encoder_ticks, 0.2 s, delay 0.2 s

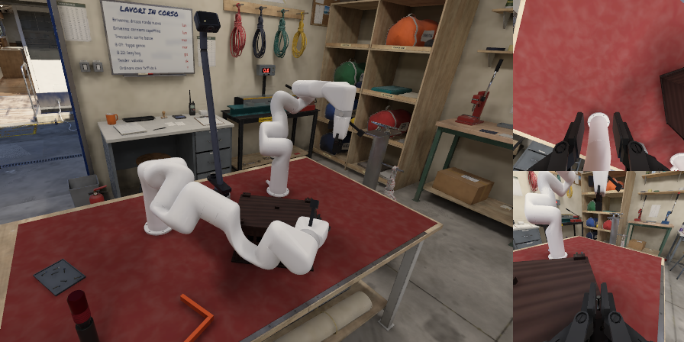R joints -7 70 52 61 33 83 -112, 572 83 208, -56 82 -14, 82 57 6, 6. L joints 30 -55 -35 132 -29 97 35, 299 470 330, 0 0 -100, 50 -87 0, 40. Camera 1110 -556 762, -74 52 -42, 55 83 5
1966,2846,2639,2738,2419,2988,770,6,2393,1420,1646,3551,1721,3146,2444,40

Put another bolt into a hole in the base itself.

1967,2852,2637,2736,2417,2987,765,0,2393,1420,1646,3551,1721,3146,2444,40
